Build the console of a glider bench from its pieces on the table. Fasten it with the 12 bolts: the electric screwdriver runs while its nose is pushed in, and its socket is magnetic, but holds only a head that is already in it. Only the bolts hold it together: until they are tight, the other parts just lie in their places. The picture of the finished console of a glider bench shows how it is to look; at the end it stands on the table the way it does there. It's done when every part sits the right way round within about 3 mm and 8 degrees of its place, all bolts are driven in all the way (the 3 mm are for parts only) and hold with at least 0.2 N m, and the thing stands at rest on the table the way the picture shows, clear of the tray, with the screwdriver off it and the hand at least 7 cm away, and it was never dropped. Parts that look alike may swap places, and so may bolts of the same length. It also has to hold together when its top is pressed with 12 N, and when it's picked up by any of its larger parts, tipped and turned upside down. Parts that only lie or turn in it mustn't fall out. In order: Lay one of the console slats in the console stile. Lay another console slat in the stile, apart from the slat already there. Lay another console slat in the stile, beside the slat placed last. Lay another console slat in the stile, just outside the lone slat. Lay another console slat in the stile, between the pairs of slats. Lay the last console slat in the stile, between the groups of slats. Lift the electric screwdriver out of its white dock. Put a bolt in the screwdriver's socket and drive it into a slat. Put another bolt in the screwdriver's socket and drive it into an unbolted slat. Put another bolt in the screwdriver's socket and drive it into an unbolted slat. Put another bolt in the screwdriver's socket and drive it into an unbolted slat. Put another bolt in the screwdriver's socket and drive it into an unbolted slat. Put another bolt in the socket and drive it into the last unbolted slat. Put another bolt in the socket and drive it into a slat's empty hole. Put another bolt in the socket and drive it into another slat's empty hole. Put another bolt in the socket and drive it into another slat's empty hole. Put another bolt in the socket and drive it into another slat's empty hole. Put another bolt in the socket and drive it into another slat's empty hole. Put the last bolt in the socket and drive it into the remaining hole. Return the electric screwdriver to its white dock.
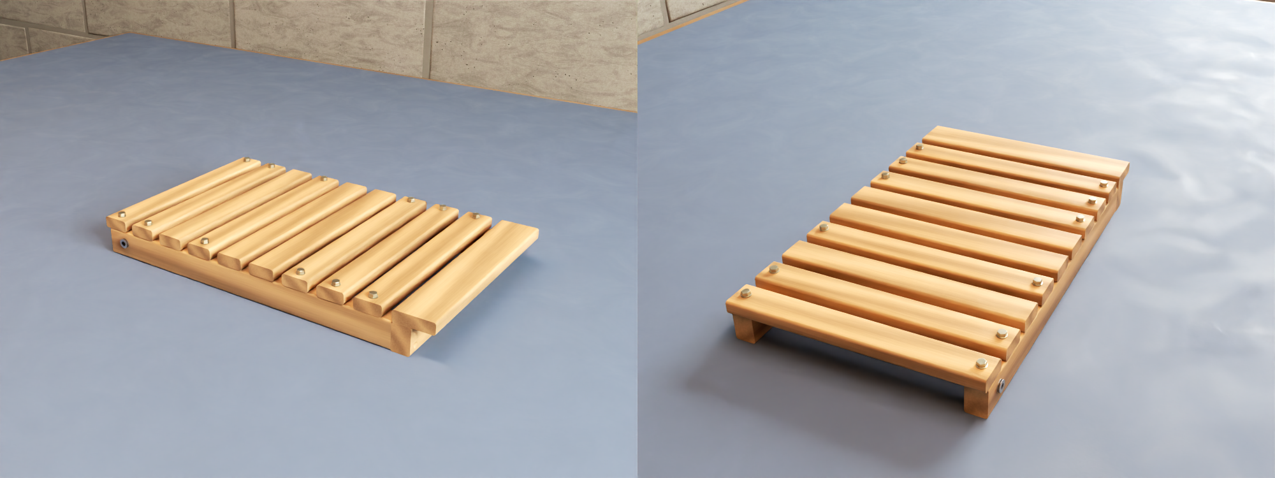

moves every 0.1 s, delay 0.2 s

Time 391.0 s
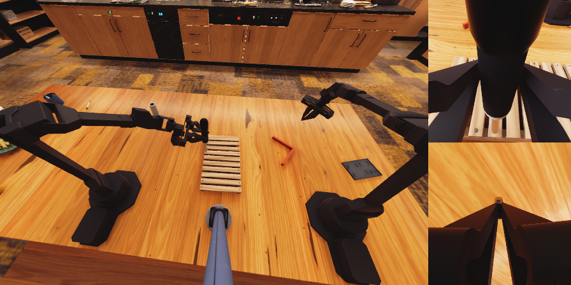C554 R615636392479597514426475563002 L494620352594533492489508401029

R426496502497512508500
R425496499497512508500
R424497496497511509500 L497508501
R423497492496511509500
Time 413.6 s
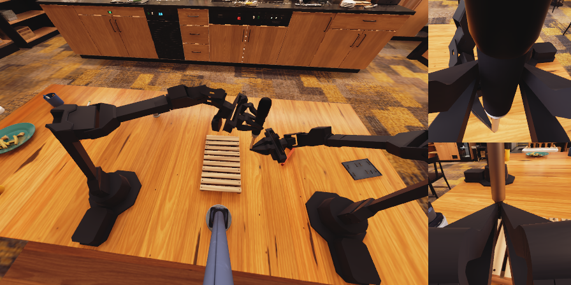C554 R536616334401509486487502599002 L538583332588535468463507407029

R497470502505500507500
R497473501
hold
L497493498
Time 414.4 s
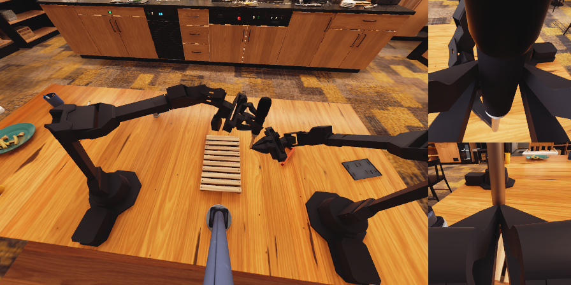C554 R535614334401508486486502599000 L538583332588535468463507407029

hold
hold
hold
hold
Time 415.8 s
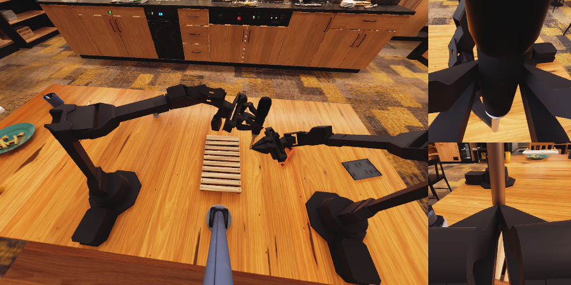C554 R535615334401508486486502599000 L538583332588535468463507407029

hold
hold
hold
hold
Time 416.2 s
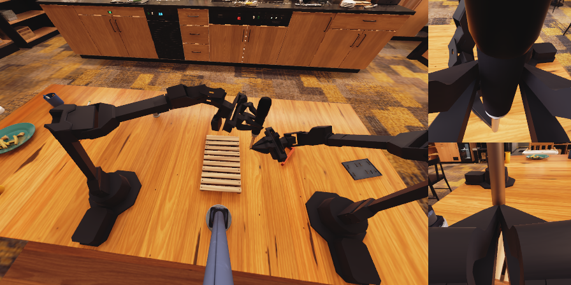C554 R535615334401508486486502599000 L538583332588535468463507407029

hold
hold
hold
hold
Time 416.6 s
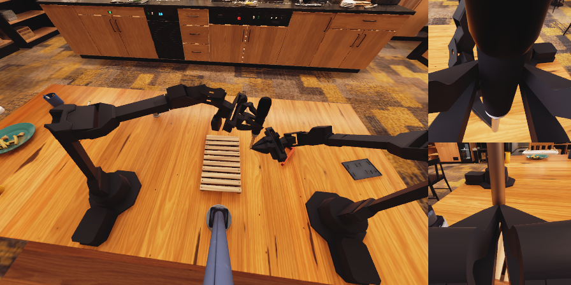C554 R535615334401508486486502599000 L538583332588535468463507407029

hold
hold
hold
hold
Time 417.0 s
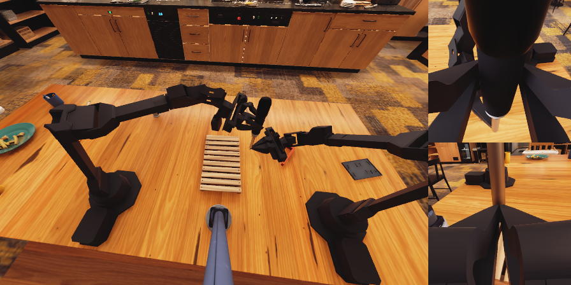C554 R535615334401508486486502599000 L538583332588535468463507407029

hold
hold
hold
hold
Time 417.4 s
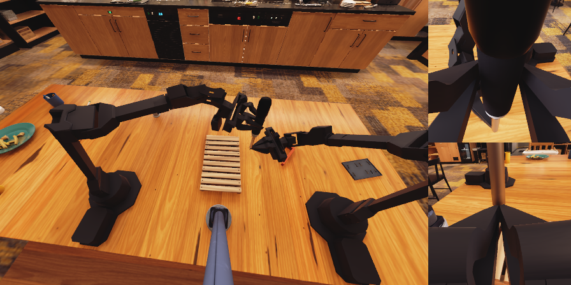C554 R535615334401508486486502599000 L538583332588535468463507407029

hold
hold
hold
hold
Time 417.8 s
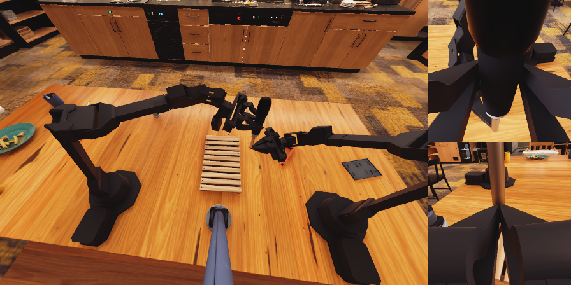C554 R535615334401508486486502599000 L538583332588535468463507407029

hold
hold
hold
hold
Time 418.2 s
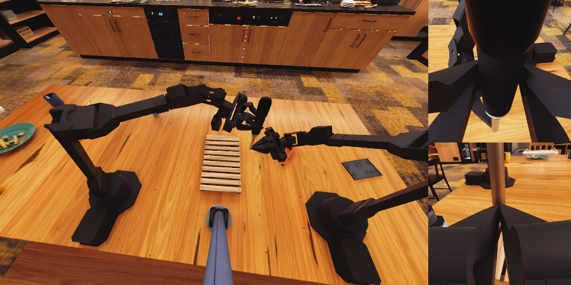C554 R535615334401508486486502599000 L538583332588535468463507407029

hold
hold
hold
hold
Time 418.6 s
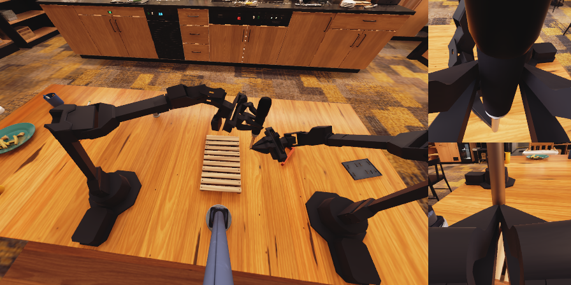C554 R535615334401508486486502599000 L538583331588535468463507407029

hold
hold
hold
hold
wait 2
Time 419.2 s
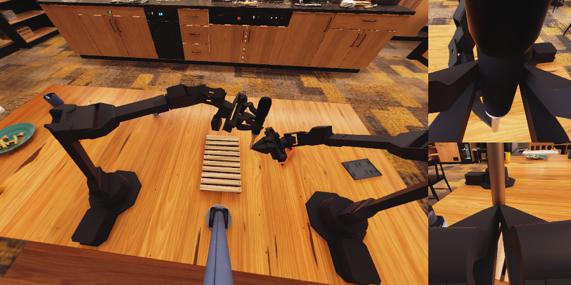C554 R535615334401508486486502599000 L538583332588535468463507407029

hold
hold
hold
hold
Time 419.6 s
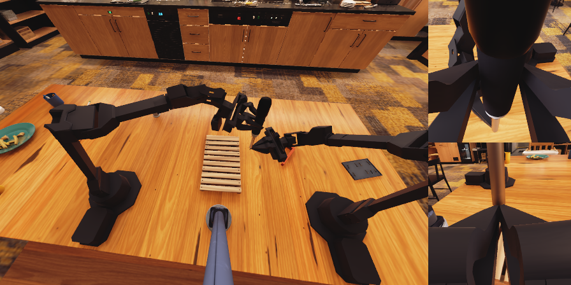C554 R535615334401508486486502599000 L538583331588535468463507407029

hold
hold
hold
hold
hold
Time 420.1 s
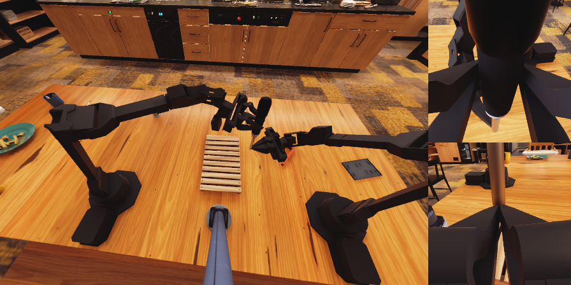C554 R535615334401508486486502599000 L538583331588535468463507407029

hold
hold
hold
hold
hold
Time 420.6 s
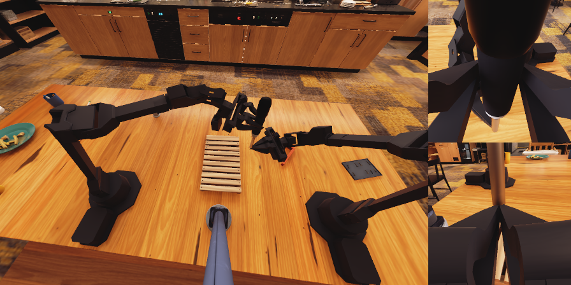C554 R535615334401508486486502599000 L538583331588535468463507407029

hold
hold
hold
hold
hold
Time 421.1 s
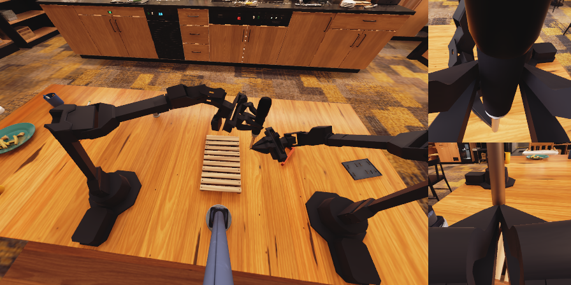C554 R535615334401508486486502599000 L538583331588535468463507407029

R499490501502500502514
hold
hold
hold
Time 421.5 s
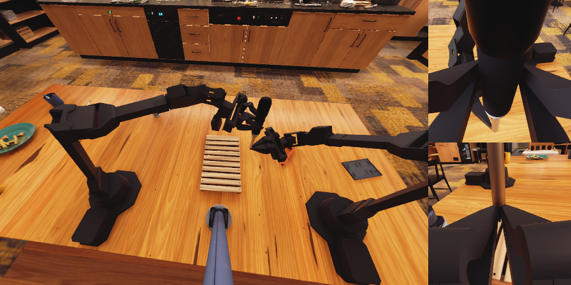C554 R535615334401508486486502599006 L538583332588535468463508407029

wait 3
R505491501 L498479499
R514492501 L499470499500500496500
R526493503502500501500 L489465498
R537493504 L475465497501500494500
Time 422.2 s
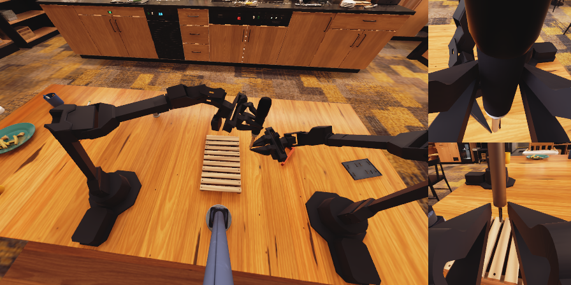C554 R535615334401508486486502599014 L538583332588536468463508407029

R545494512502501497500 L459474497
R551498522501503492500 L445480496501498494500
R555503531500506486500 L439491494
R557505536500508482500 L438503492500496495500
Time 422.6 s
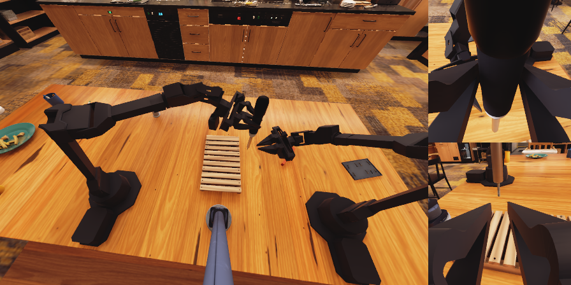C554 R545615336401509486486502599014 L534582331587536467462507408029

R559505536499510479500 L439511490
R562506534499511478500 L441515490500496496500
R565506531499513478500 L444519491499495496500
R567505527498514478500 L448524491499495497500
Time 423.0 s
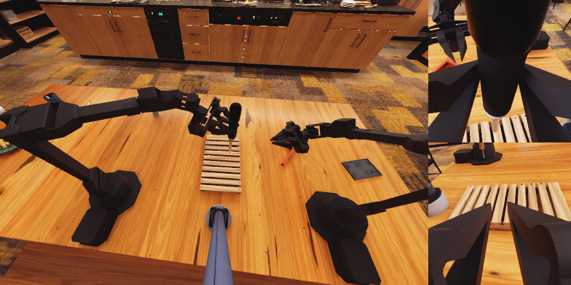C554 R562619346404526493495509599014 L516587330588536469464508407029

R567504523497515478500 L459530495499495497500
R568503520497516478500 L471535499498497498500
R569503517497517479500 L482531502
R571503515496518479500 L488522503498498497500
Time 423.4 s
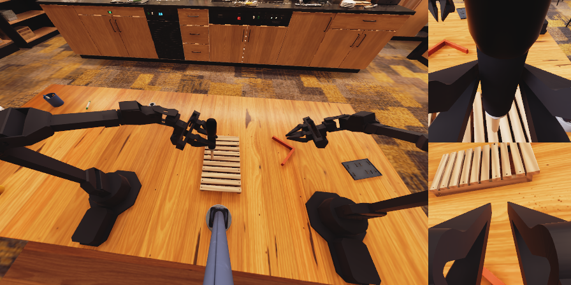C554 R583623354412548504513516598014 L499600327589536472467508406029

R573503512495519480500 L492515503
R574503510495519480500 L495510502
R575504506494519480500 L496505502
R574505503493519481500 L498501501
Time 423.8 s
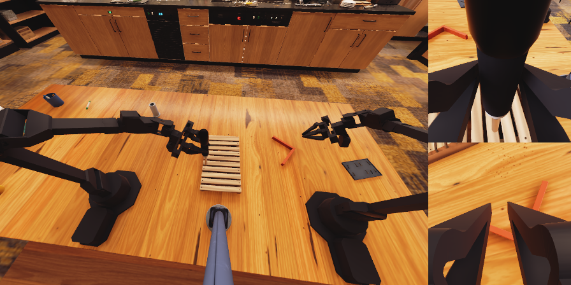C554 R605627358427567514535519592014 L494610328589536473468508405029

R573506499492520482500 L498499501
R573507497491520483503
R573507494491520484500 L500496501
R573507491491520484500
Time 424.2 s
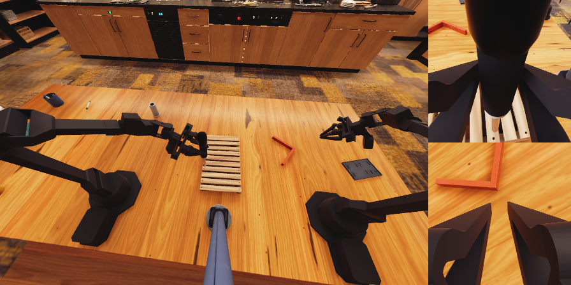C554 R628630358445581520557519580014 L493613328590535473469507405029

R573506486491520485500 L501492501
R573506483490521485500 L502489501500500497500
R573506479490521485500 L502488501501500497500
R571506477490520486500
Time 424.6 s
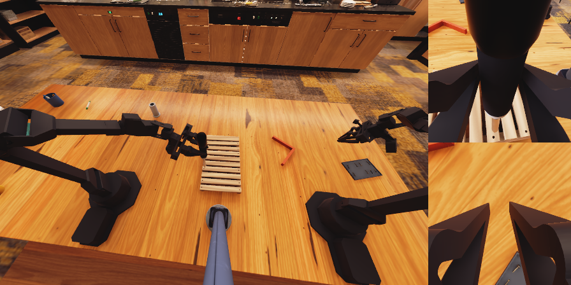C554 R650634355464591519576517562017 L493614328590535473469507405029

R569507474490519486500
R567508471490519487500 L502487501
R565510468490519487500
R562513465491519487500
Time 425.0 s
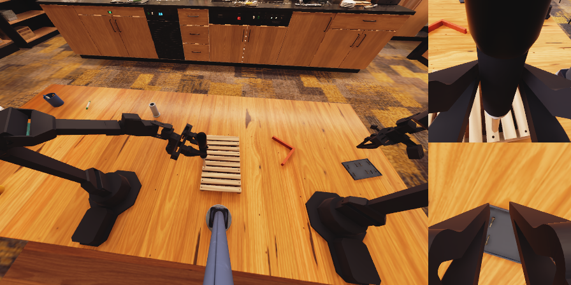C554 R671637347481597513590512541017 L493614328590535473469507405029

R549523467492515489500
R532533472495510493500
R515538479497505496500
R505536485
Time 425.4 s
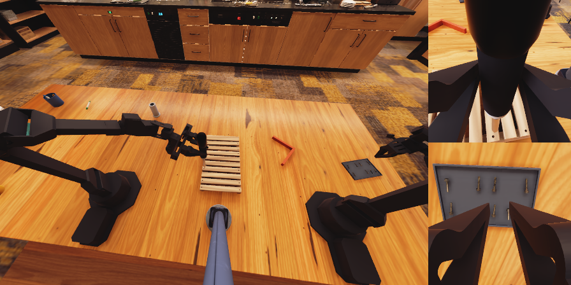C554 R690643336495600504598504520017 L493614328589536473469507405029

R501528489
R500520492
R501514495
R501509497
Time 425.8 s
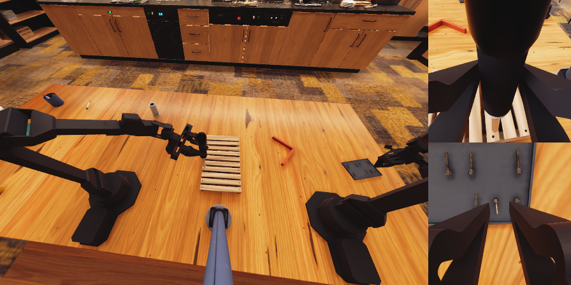C554 R693654330498600502599502516017 L493614328589536473469507405029

R501506498
R501503498
hold
R502500499
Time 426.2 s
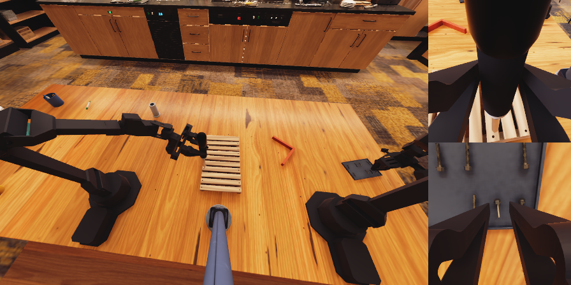C554 R693658329498600502599502516017 L493614328589536473469507405029

R503498500
R504495501501500499500
R504494502501500498500
hold
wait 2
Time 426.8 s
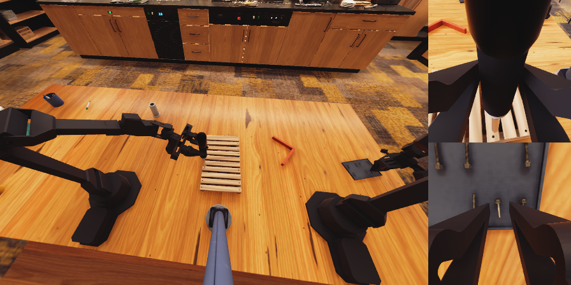C554 R693659328498600502599502516017 L493614328589536473469507405029

hold
hold
hold
hold
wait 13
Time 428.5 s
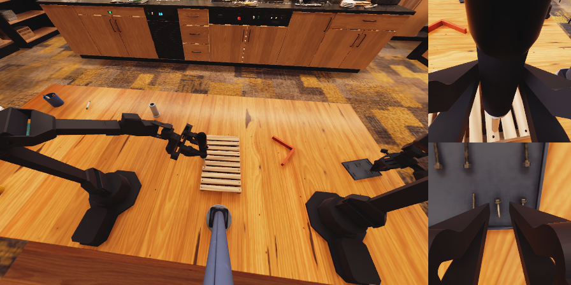C554 R693659328498600501599502516017 L493614328589536473469507405029

hold
hold
hold
hold
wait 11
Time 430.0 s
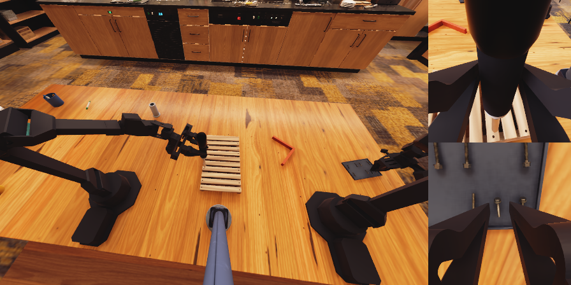C554 R693659328498600501599502516017 L493614328589535473469507405029

hold
hold
hold
hold
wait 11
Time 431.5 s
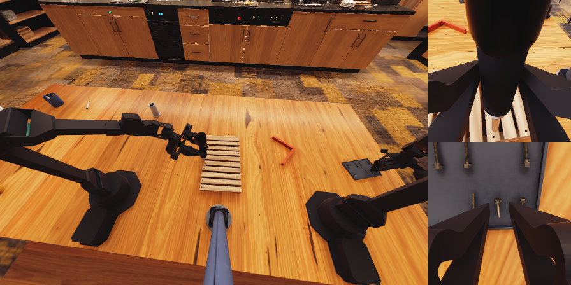C554 R693659328498600501599502516017 L493614328590535473469507405029

hold
hold
hold
hold
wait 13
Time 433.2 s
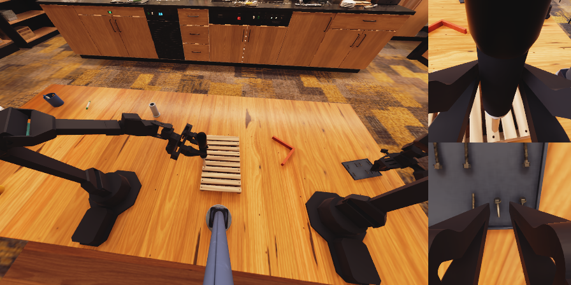C554 R693659328498600501599502516017 L493614328590535473469507405029

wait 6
R503494502
hold
R503494502501500498492
R502498501501500499500 L501492501500499497500
R501504499 L499498502
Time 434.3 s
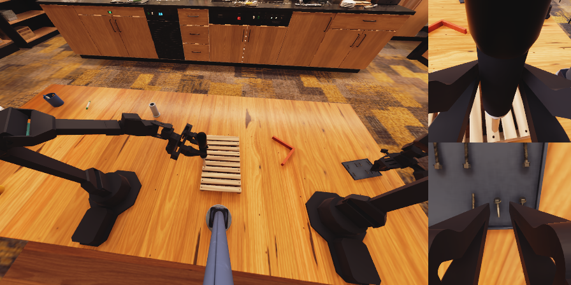C554 R693659328498600501599502516017 L493614328590535473469507405029

R500507497500499500500 L498501502499499498500
R500509496 L497504503
R501507496 L498503503
R502505498 L499501503
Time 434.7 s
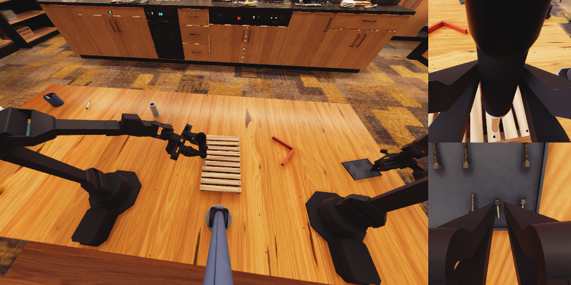C554 R693660328498600502599501516008 L492615328590535473469508405029

R502503499 L500498502499500497500
R501501499501500499492 L500497501
R502498500 L501496501
R502496501501500498500 L501497500
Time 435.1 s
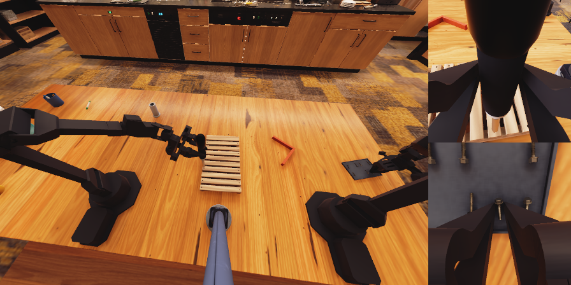C554 R693662327497600501599502517008 L491617329590535473469507405029

R503495502 L501497501
L501497500
hold
R503494502
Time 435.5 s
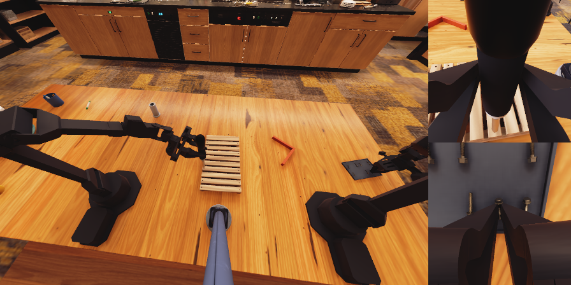C554 R693662327498600501599502517002 L491618329590535473469507405029

R504488502502500498500 L502492501500499498500
R505479503502500497500 L502489501501500497500
R506469504 L502488501
R507461505
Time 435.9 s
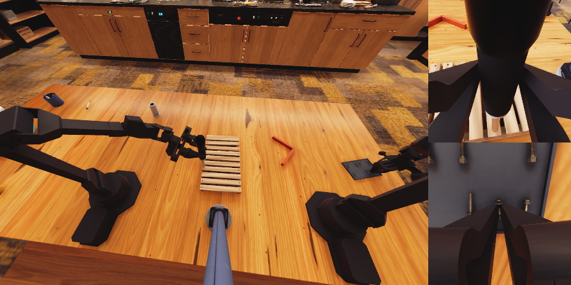C554 R693662327498600501599502517002 L491619329590534473469507405029

R506461505
R505465504
R503474503502499497500
R502484502502499498500
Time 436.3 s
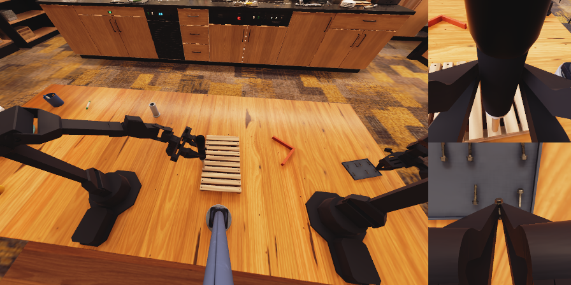C554 R693654327498600501599502517002 L491619329590535473469507405029

R502490502
hold
hold
hold
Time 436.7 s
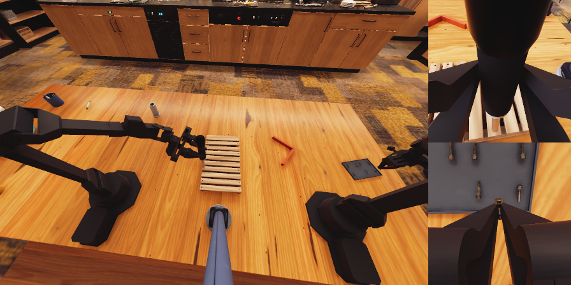C554 R693652327497600501598502517002 L491619329590535473469507405029

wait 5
L502489501
L502492501
L502496501500500498500
L501497501
L501498501
hold
L501496501
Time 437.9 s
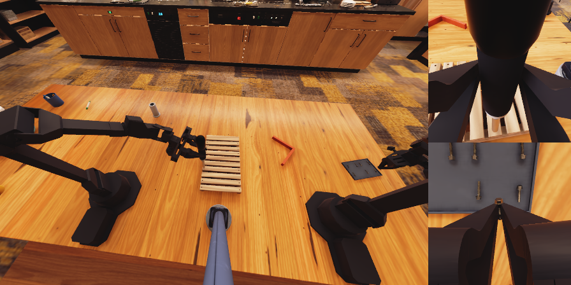C554 R693652327497600501598502517002 L491619329590535473469507405029

L501497500
L500499500500499499500
L500500500
hold
